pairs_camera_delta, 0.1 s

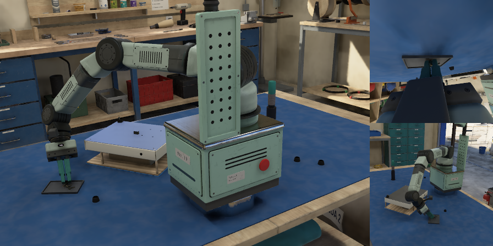R -381 180 1287, 24 92 -32, 95 -15 29, 8. Camera 608, -5 -94 -34

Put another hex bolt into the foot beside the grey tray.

position x=-3 y=-12 z=-8 rotation rx=+0.1 ry=+2.6 rz=+0.9 grip=-7
